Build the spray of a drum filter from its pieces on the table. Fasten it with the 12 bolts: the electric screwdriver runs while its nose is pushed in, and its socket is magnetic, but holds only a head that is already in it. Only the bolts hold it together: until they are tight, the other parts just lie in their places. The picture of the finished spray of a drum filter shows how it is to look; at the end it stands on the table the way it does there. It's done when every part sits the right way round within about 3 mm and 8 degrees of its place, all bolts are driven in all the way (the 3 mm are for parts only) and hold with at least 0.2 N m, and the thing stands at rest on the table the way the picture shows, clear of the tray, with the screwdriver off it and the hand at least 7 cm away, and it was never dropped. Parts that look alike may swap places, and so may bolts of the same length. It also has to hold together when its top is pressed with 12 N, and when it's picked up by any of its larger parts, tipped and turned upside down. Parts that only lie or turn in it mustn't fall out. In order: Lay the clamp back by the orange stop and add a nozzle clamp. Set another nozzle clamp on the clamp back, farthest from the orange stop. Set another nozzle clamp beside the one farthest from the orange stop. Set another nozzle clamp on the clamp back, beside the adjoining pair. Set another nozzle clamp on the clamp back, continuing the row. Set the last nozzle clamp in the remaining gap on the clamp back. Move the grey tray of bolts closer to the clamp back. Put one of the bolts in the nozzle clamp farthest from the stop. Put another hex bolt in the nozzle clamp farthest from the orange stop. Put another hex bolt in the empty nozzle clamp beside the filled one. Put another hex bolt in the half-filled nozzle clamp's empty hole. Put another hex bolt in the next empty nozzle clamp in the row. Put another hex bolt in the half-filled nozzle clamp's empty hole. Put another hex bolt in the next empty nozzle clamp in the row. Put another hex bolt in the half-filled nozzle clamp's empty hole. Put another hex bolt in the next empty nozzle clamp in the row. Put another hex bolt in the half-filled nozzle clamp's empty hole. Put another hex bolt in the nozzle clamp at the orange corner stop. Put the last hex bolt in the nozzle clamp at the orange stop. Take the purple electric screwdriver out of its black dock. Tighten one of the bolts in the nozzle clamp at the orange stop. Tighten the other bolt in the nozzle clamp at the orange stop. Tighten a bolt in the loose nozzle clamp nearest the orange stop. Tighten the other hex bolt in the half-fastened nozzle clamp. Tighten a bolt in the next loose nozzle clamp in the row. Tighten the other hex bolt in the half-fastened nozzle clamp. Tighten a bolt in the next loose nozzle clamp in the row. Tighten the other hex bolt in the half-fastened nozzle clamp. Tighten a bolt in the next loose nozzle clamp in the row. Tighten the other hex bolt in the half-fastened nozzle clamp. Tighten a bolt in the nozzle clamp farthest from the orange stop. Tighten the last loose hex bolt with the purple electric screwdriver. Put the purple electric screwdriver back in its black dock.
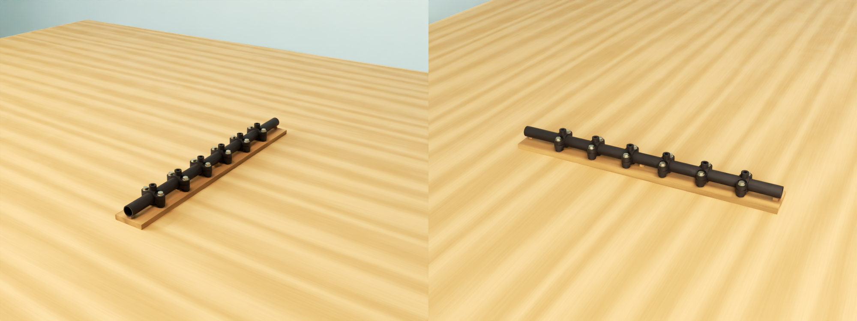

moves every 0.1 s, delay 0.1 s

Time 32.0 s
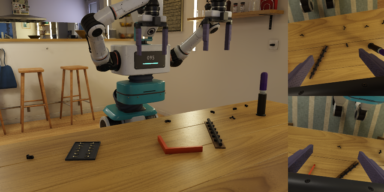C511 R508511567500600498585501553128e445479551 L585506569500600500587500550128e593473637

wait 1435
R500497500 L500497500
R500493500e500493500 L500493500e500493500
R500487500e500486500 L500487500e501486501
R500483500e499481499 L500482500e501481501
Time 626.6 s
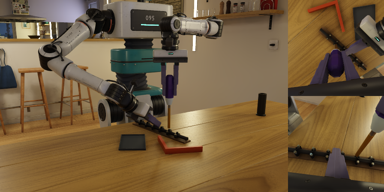C511 R515581522560561552566499425000e411510511 L526547510500600500400500500031e578482562

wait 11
L502499499
L504500499
L505501499
L504501499
L503502499
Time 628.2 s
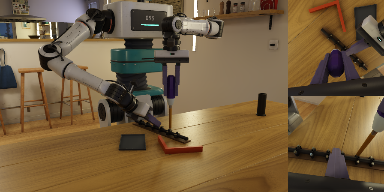C511 R515581522560561552566499425000e411510511 L527548510500600500400500500031e579482563

L502504499
L500505500
L500505500
L500506500
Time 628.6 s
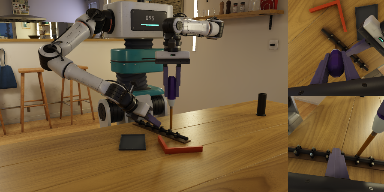C511 R515581522560561552566499425000e411510511 L528549510500600500400500500031e579482563

L500505500
L500505500
L501506500
hold
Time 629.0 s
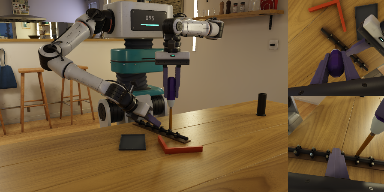C511 R515581522560561552566499425000e411510511 L528549510500600501400500500031e579483563

L500505499
hold
hold
hold
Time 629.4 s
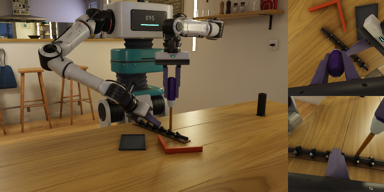C511 R515581522560561552566499425000e411510511 L528549510500600500400500500031e579483563

L500506500
hold
hold
hold
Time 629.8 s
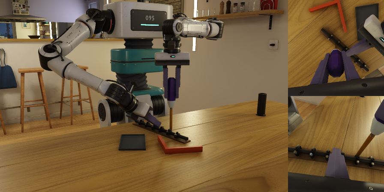C511 R515581522560561552566499425000e411510511 L528550510500600500400500500031e579483563

hold
hold
hold
L500505500
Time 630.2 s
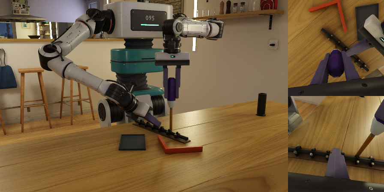C511 R515581522560561552566499425000e411510511 L528550510500600500400500500031e579483563

hold
hold
hold
hold
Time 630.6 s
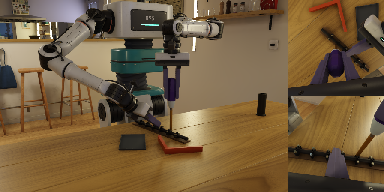C511 R515581522560561552566499425000e411510511 L528550510500600500400500500031e579483563

hold
L500505500
hold
hold
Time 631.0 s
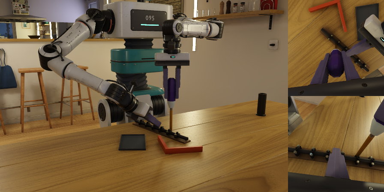C511 R515581522560561552566499425000e411510511 L528550510500600500400500500031e579483563

hold
hold
L500505500
hold
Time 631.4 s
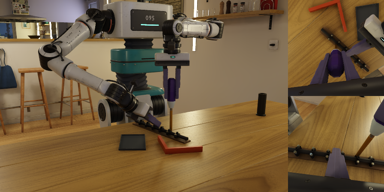C511 R515581522560561552566499425000e411510511 L528550510500600500400500500031e579483563

hold
hold
L500505500
hold
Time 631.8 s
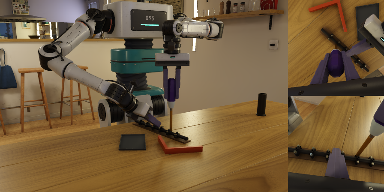C511 R515581522560561552566499425000e411510511 L528550510500600500400500500031e579483563

hold
hold
hold
hold
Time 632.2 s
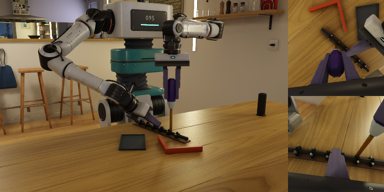C511 R515581522560561552566499425000e411510511 L528550510500600500400500499031e579483563

hold
hold
hold
hold
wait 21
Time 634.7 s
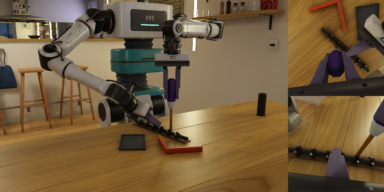C511 R515581522560561552566499425000e411510511 L528551510500600500400500500031e579483563

hold
hold
hold
hold
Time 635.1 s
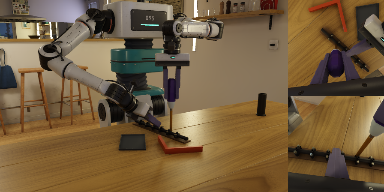C511 R515581522560561552566499425000e411510511 L528551510500600500400500500031e579483563

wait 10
L500504500
L500500500
L499495500
L495490503
L488484507
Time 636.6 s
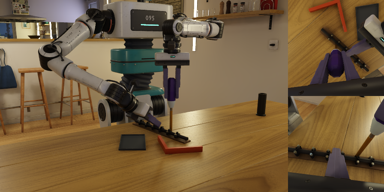C511 R515581522560561552566499425000e410510511 L527549510500600500400500500031e579482563

L482488510
L481496510
L485501508
L490504505
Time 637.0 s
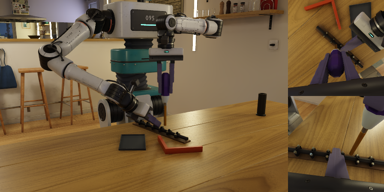C511 R515581522560561552566499425000e411510511 L519546515500600500400500500031e576481562

L495503502
hold
hold
hold
hold
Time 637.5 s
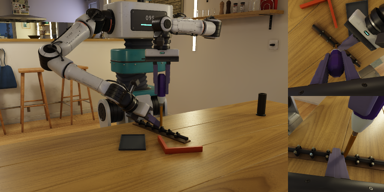C511 R515581522560561552566499425000e411510511 L518547516500600500400500500031e576482561

hold
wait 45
L499500500500498500500
L497501500500496500500
L496502500500495500500
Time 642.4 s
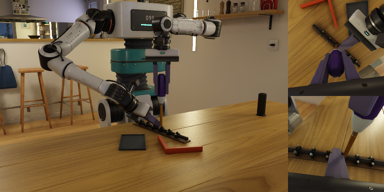C511 R515581522560561552566499425000e411510511 L517547516500600500400500497031e575482561

L497501499500495500500
L498501499500496500500
L499502500
L500502500
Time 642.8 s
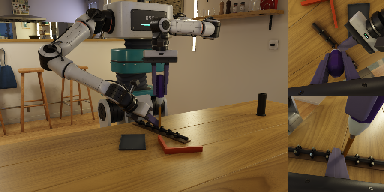C511 R515581522560561552566499425000e411510511 L516548516500600500400500491031e574483561

L500502499
L501502498
L501502498
L501504499
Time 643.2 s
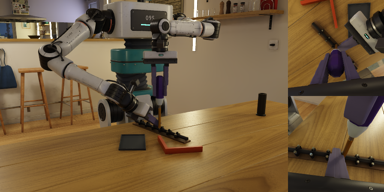C511 R515581522560561552566499425000e411510511 L516549515500600500400500491031e574483561

L500504500
L500504500
hold
L501504500
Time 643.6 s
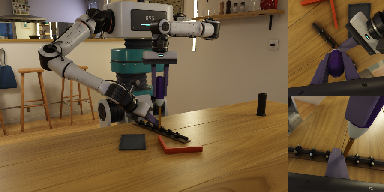C511 R515581522560561552566499425000e411510511 L516549515500600500400500491031e574483561

hold
hold
hold
hold
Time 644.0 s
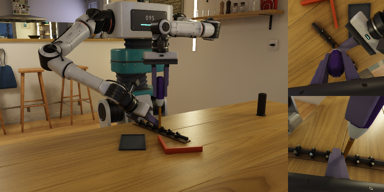C511 R515581522560561552566499425000e411510511 L517549515500600500400500492031e574483561

hold
hold
hold
hold
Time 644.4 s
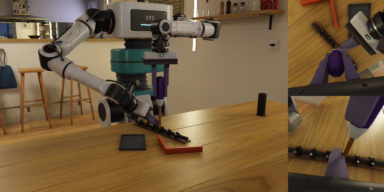C511 R515581522560561552566499425000e411510511 L517549515500600500400500492031e574483561

hold
hold
hold
hold
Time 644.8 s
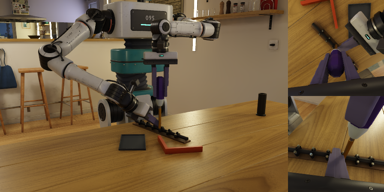C511 R515581522560561552566499425000e411510511 L517549515500600500400500492031e574483561

hold
hold
hold
hold
hold
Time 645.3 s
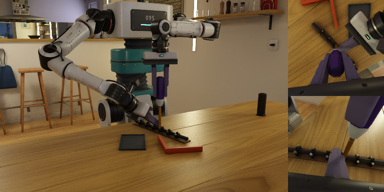C511 R515581522560561552566499425000e411510511 L517549515500600500400500492031e574483561

hold
hold
hold
hold
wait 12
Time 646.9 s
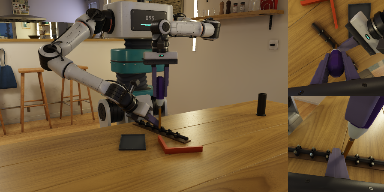C511 R515581522560561552566499425000e411510511 L517549515500600500400500492031e574483561

hold
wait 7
L500504500
L500505500
hold
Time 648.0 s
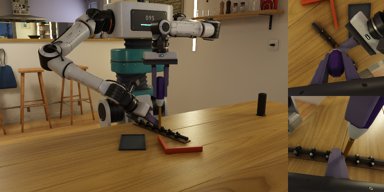C511 R515581522560561552566499425000e411510511 L517549515500600500400500491031e574483561

L500505499
hold
hold
hold
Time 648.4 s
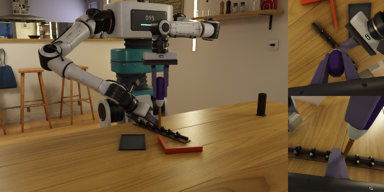C511 R515581522560561552566499425000e411510511 L516550515500600500400500491031e574483561

L501505500
hold
hold
hold
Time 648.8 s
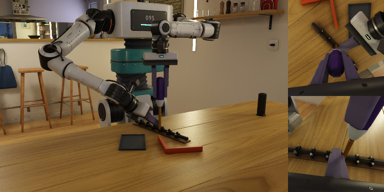C511 R515581522560561552566499425000e411510511 L517550515500600500400500492031e574483561

hold
hold
hold
hold
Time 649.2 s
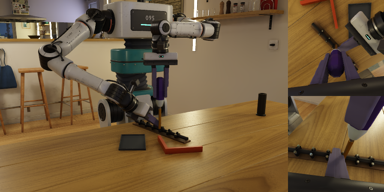C511 R515581522560561552566499425000e411510511 L517550515500600500400500492031e574484561

hold
L500505499
hold
hold
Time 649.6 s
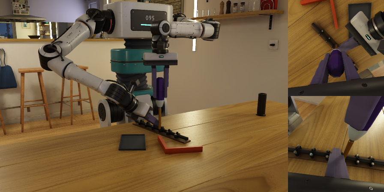C511 R515581522560561552566499425000e411510511 L517550515500600500400500491031e574484561

hold
hold
hold
hold
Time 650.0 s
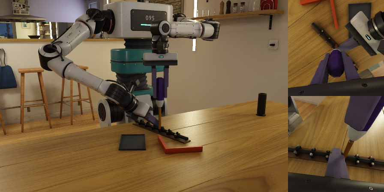C511 R515581522560561552566499425000e411510511 L517550515500600500400500492031e574484561

hold
L501505500
hold
hold
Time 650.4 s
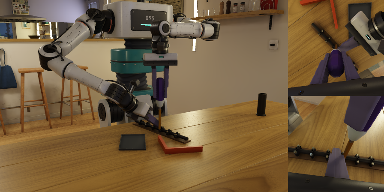C511 R515581522560561552566499425000e411510511 L517550515500600500400500492031e574484561

hold
hold
L500505500
hold
